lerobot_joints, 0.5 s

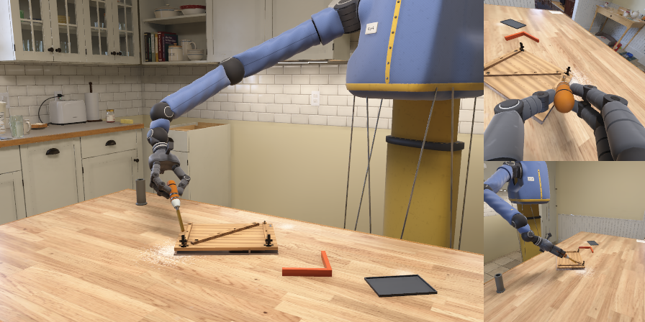R joints 60 36 -82 58 -42 33 113, 940 -182 151, 15 80 -59, 99 -9 13, 18, tips 0 -25 175, 15 18 177, -15 13 176. Torso joints 939. Base. Camera 1498 1140 523, -52 -83 -19, -85 53 0
{"j1.pos": 60.4, "j2.pos": 36.2, "j3.pos": -82.0, "j4.pos": 57.6, "j5.pos": -42.0, "j6.pos": 33.2, "j7.pos": 112.8, "grip.pos": 12, "thumb_x.pos": 0.0, "thumb_y.pos": -24.9, "thumb_z.pos": 175.0, "index_x.pos": 15.2, "index_y.pos": 18.4, "index_z.pos": 176.5, "middle_x.pos": -15.2, "middle_y.pos": 12.8, "middle_z.pos": 175.9, "t1.pos": 939.2, "forward.pos": 0.0, "left.pos": 0.0, "turn_left.pos": 0.0}

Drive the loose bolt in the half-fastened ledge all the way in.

{"j1.pos": 62.8, "j2.pos": 33.7, "j3.pos": -86.9, "j4.pos": 53.8, "j5.pos": -40.5, "j6.pos": 37.4, "j7.pos": 101.8, "grip.pos": 2, "thumb_x.pos": 0.0, "thumb_y.pos": -5.7, "thumb_z.pos": 167.0, "index_x.pos": 15.2, "index_y.pos": -5.6, "index_z.pos": 165.5, "middle_x.pos": -15.2, "middle_y.pos": 6.2, "middle_z.pos": 173.1, "t1.pos": 939.4, "forward.pos": -0.1, "left.pos": -0.1, "turn_left.pos": 0.0}
